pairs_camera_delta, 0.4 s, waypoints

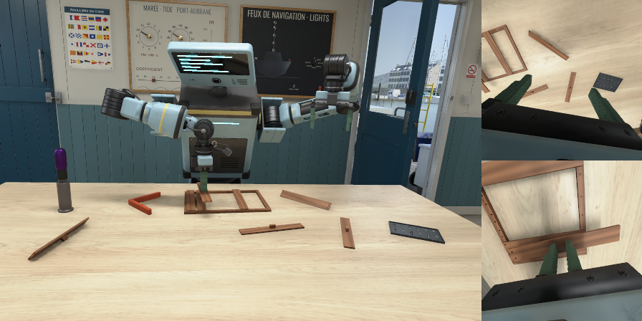R -134 95 1110, -4 97 22, 23 23 -95, 17. L 315 -120 1083, -3 97 23, 94 11 -31, 110. Base. Camera 1194, 4 -97 -23

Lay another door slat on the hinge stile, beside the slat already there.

R: position x=+21 y=-1 z=+53 rotation rx=+0.4 ry=+3.8 rz=+0.9 grip=-17 | L: position x=+0 y=+0 z=+0 | base forward=+0 left=+0 turn_left=+0.0
